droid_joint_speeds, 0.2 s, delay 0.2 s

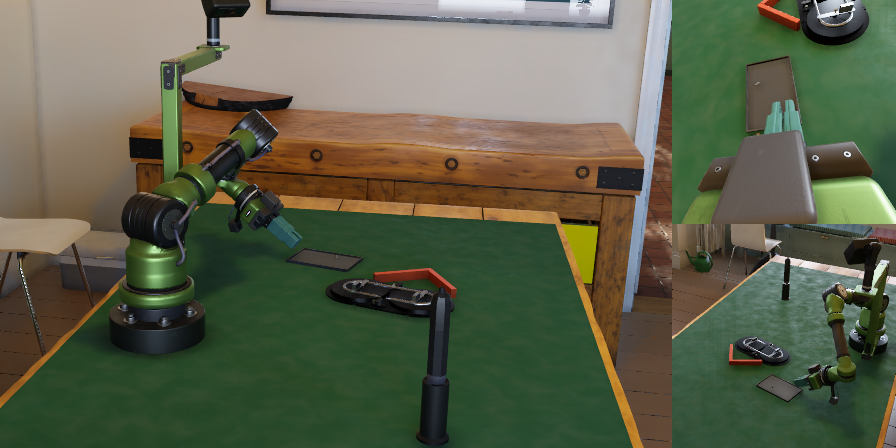R joints -62 66 48 79 -133 127 99, 168 463 807, 78 -22 -58, -28 -96 0, 6. Camera 495 -1532 1449, -11 95 -29, 99 12 3

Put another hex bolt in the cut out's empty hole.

[1.05, -0.12, 0.62, 0.54, 0.20, -0.49, 0.06, 1.00]
